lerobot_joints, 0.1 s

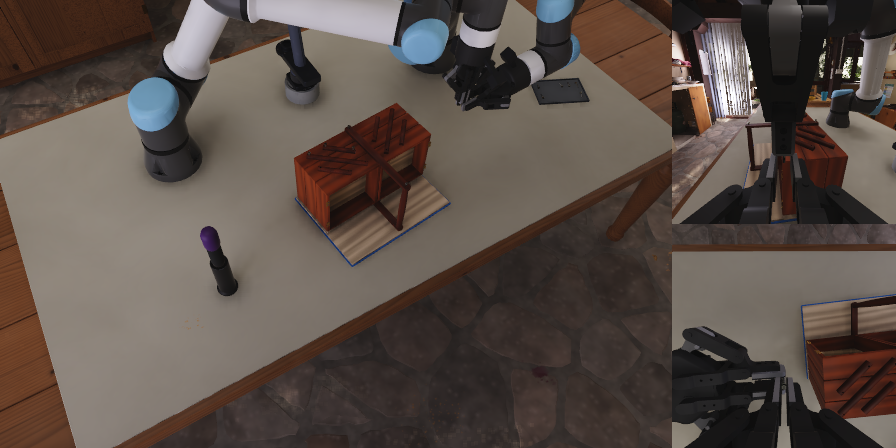R joints 48 30 64 94 90 48, 436 194 266, 0 0 -100, 0 -100 0, 5. L joints -27 1 125 53 27 15, 435 218 229, -1 -99 -13, -100 1 1, 14. Camera 1093 -509 1119, -48 27 -83, 49 87 0
{"right_j1.pos": 47.8, "right_j2.pos": 30.1, "right_j3.pos": 63.5, "right_j4.pos": 94.1, "right_j5.pos": 89.8, "right_j6.pos": 48.0, "right_grip.pos": 5, "left_j1.pos": -26.6, "left_j2.pos": 1.5, "left_j3.pos": 124.9, "left_j4.pos": 53.2, "left_j5.pos": 27.5, "left_j6.pos": 14.9, "left_grip.pos": 16}

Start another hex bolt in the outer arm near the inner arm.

{"right_j1.pos": 47.7, "right_j2.pos": 30.0, "right_j3.pos": 63.8, "right_j4.pos": 94.2, "right_j5.pos": 89.8, "right_j6.pos": 47.9, "right_grip.pos": 0, "left_j1.pos": -27.0, "left_j2.pos": 1.5, "left_j3.pos": 124.8, "left_j4.pos": 52.8, "left_j5.pos": 27.9, "left_j6.pos": 14.7, "left_grip.pos": 16}
